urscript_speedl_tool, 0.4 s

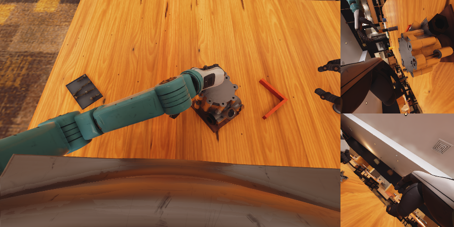R 410 363 255, -24 64 73, -21 -77 61, 48, tips 15 16 124, 21 78 125, 4 79 125. L 111 417 339, -1 53 85, -100 5 -4, 0, tips 18 -38 106, 19 -54 108, 7 -44 66. Base. Head 3 66. Camera 594, 0 92 40, 100 0 0

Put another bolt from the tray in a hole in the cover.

speedl(in_tool([0.000, 0.000, 0.000, 0.00, 0.00, 0.00]), a=5) # right
rq_move(127) # right
set_thumb([0.000, 0.000, 0.000]) # right
set_index([0.000, 0.000, 0.000]) # right
set_middle([0.000, 0.000, 0.000]) # right
speedl(in_tool([0.019, -0.012, 0.008, 0.04, -0.02, 0.02]), a=5) # left
rq_move(255) # left
set_thumb([0.000, 0.000, 0.000]) # left
set_index([0.000, 0.000, 0.000]) # left
set_middle([0.000, 0.000, 0.000]) # left
set_base([0.000, 0.000, 0.000])
set_head([0.00, 0.00])
